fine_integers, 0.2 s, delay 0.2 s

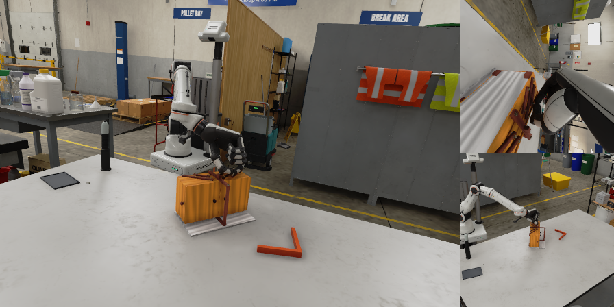R 422 634 161, 31 67 -68, -91 42 0, 0, tips 24 55 154, 26 77 157, 9 62 101, -14 58 89, -30 56 81. Base. Camera 1163 1080 503, -81 -51 -30, -56 82 10
42193,63396,16122,-12815,20113,5595,0,2431,5506,15443,2622,7652,15678,906,6199,10062,-1417,5805,8896,-3009,5613,8076,0,0,0

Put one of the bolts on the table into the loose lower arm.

42194,63276,16229,-12155,19164,6284,0,2457,5622,15374,2623,7569,15633,904,6199,10050,-1430,5729,8975,-3016,5625,8132,-10,13,2
